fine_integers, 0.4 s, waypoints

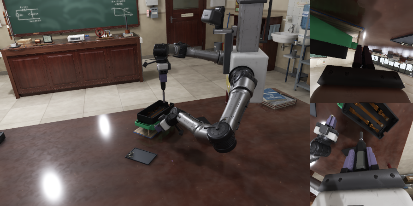R 476 114 336, -1 -1 -100, 31 -95 0, 29. L 491 269 87, 71 -27 -65, 29 95 -8, 4. Base. Camera 248 1432 779, 19 -89 -41, -98 -19 -6
47616,11373,33554,30962,4953,-100,2900,49053,26906,8657,2988,22768,-2481,444,0,0,0

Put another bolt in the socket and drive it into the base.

45335,17002,33852,30305,8187,-83,34,46291,22619,9540,3968,19881,-3127,647,0,1,-3
